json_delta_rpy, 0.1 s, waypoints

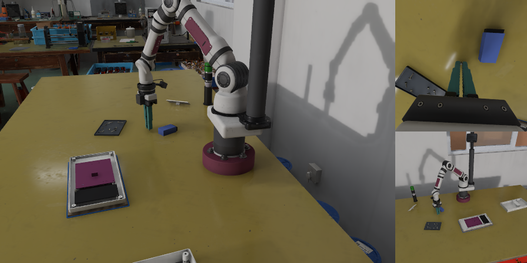R 230 -315 783, 0 0 -100, -44 90 0, 5. Camera 314 918 1303, -20 -89 -41, -97 22 0

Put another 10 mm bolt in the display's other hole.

{"arm": {"position": {"x": 0.0, "y": 0.0, "z": 6.0}, "rotation": {"roll": 0.2, "pitch": -0.1, "yaw": -0.2}, "grip": 0.00}}
